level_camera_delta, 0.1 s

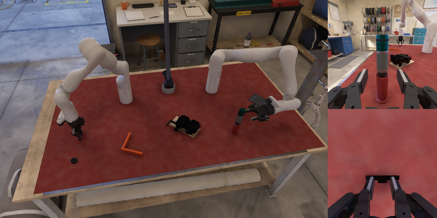R -531 1057 836, 0 100 0, -6 0 100, 33. L 520 950 886, -94 0 -34, -34 0 94, 58. Camera 1093, 0 71 70, 100 0 0

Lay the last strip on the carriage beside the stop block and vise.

R500499500500500500468 L500500500
